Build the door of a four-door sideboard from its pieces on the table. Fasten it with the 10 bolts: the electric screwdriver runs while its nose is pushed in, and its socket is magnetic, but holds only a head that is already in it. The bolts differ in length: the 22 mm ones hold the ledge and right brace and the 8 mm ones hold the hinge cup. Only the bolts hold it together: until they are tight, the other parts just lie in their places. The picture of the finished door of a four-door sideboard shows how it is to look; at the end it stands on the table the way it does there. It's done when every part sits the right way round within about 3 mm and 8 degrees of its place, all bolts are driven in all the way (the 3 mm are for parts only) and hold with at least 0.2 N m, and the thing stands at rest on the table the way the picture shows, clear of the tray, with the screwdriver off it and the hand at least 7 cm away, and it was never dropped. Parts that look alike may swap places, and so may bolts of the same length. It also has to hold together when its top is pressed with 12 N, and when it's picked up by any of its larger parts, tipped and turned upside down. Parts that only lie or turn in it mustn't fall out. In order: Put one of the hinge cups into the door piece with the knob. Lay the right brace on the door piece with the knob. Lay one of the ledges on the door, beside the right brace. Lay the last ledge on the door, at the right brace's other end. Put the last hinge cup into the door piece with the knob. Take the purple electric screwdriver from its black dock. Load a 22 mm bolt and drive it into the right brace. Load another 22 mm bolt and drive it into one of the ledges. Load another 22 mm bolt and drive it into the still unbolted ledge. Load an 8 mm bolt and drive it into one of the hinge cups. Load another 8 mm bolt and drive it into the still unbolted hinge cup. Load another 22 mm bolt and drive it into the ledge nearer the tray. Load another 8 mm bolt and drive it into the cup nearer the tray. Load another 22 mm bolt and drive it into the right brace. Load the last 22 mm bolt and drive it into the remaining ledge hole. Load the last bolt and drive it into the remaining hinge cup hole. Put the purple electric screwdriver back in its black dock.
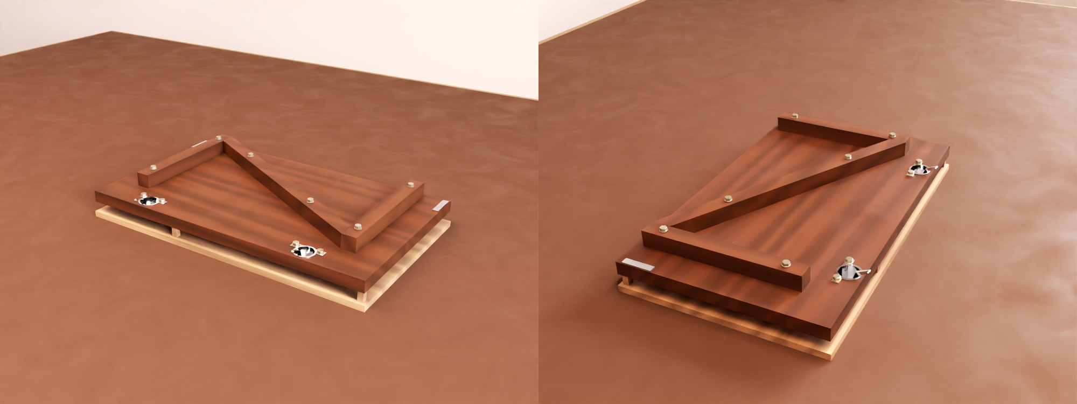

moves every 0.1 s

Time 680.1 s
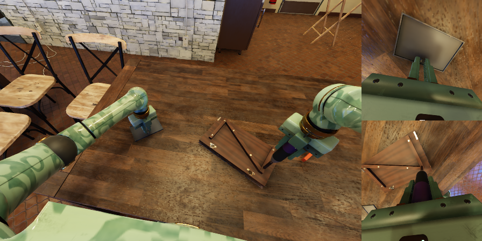C553 R578614302500600499560499420033e625562246 L456659348500600500580500560012e413595290

R500502500
R500501500
hold
hold
R500500499
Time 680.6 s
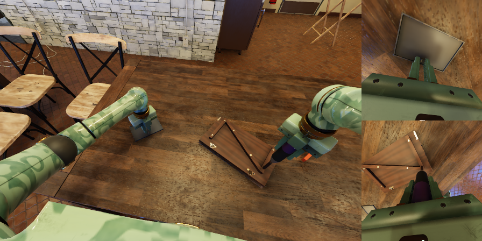C553 R578615302500600499560499420033e625562246 L456659348500600500580500560012e413595290

hold
R500501499
R500502500
R500503500 L500501500
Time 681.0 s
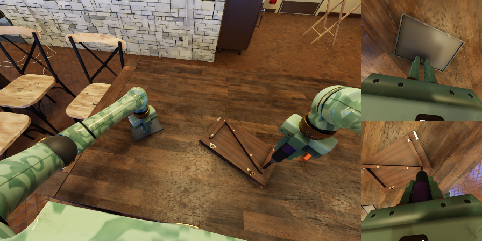C553 R578615302500600499560499420033e625563246 L456659348500600500580500560012e413595290

R500503500 L500502500500501500500
R500503500 L501503499
R500503500 L501504499500501500500
R500503500 L501504500
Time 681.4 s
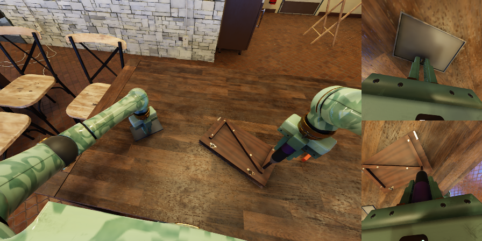C553 R578616302500600499560499420033e625563246 L456661348500600500581500559012e413595290

R500504500 L501504500
L500504500
L499504500
L500503500
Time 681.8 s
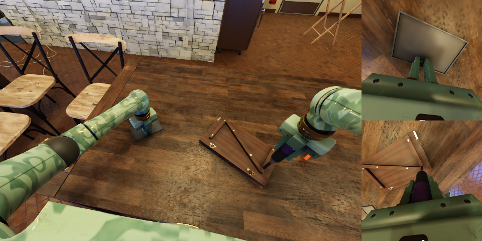C553 R578616302500600499560499420033e625563246 L456663348500600500581500559012e414595290

R500504499 L500503500
L500502500
L500500500
hold
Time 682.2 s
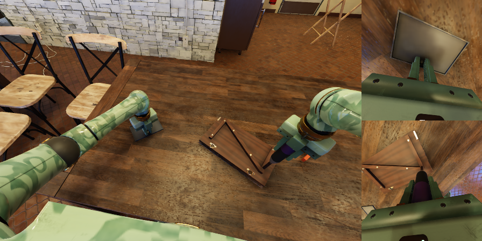C553 R578616302500600499560499420033e625563246 L456663348500600500581500559012e414596290

R500503500
hold
hold
hold
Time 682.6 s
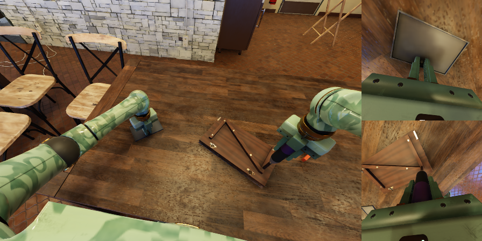C553 R578616302500600499560499420033e625563246 L456663348500600500581500559012e414595290

R500503500
hold
R500504500
hold
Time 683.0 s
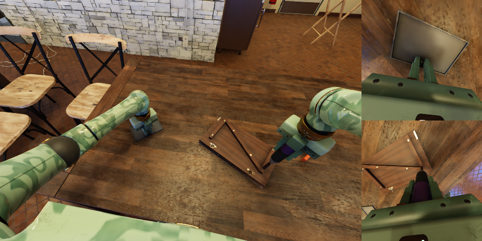C553 R578617302500600499560499420033e625563246 L456663348500600500581500559012e414595290

hold
hold
R500504500
L500500500500500500497
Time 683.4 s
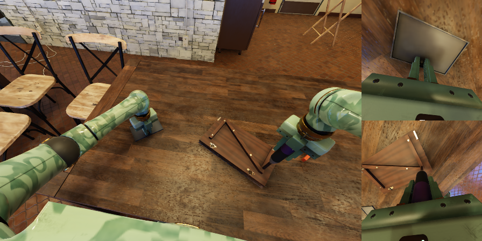C553 R578617302500600499560499420033e625563246 L456663348500600500581500559012e414595290

hold
L500500500500500500497
hold
R500504499 L500499500
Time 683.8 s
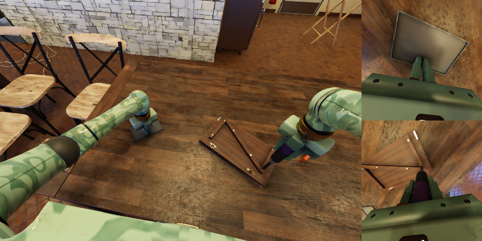C553 R578617302500600499560499420033e625563246 L456663348500600500581500559006e414596290

L500497500
L499495501
R500504500 L498493504
L497493508
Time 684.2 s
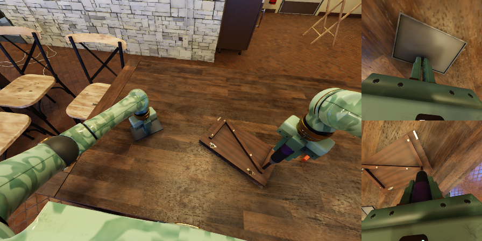C553 R578617302500600499560499420033e625564246 L456661349500600500581500559006e414595290

L496498510
R501504500 L496503509
L498506506
L500506503
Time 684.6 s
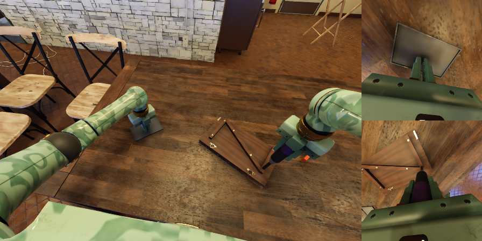C553 R578617302500600499560499420033e625564246 L454662352500600500581500559006e416594292

R500504499
L500501500
L500501500
R500504500
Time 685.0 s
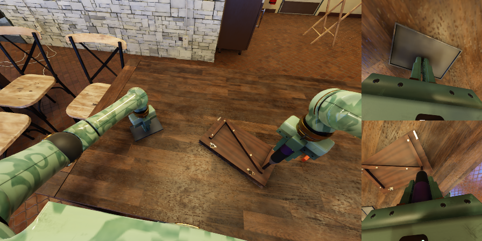C553 R578617302500600499560499420033e625564246 L454663353500600500581500559006e416594292

hold
R500505500
hold
hold
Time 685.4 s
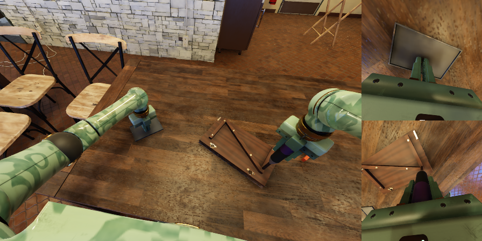C553 R578618303500600499560499420033e625564246 L454663353500600500581500559006e416594292

L500500500500500500505
hold
hold
hold
